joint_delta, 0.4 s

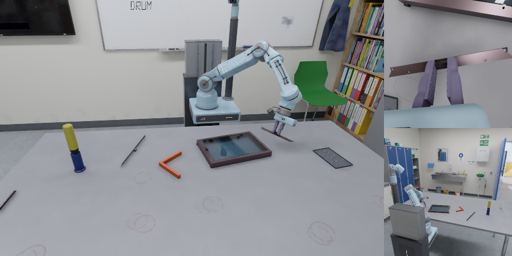R joints -59 52 -40 87 -9 57 -110, 576 264 836, 22 -36 -91, -85 -52 0, 16. Torso joints 431. Base. Camera 1551 -282 1414, -87 10 -48, 12 99 0

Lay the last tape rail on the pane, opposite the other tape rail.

R534502468525514546574484 B500500500
